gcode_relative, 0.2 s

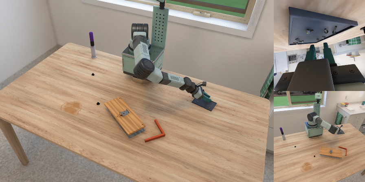R 62 535 36, -34 74 -58, -91 -41 0, 24. Camera 1369 608 1160, -68 -32 -66, -44 90 1

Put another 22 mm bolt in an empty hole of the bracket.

G91 G1 X0.0 Y0.0 Z-7.4 A0.0 B0.0 C0.0 S17.2
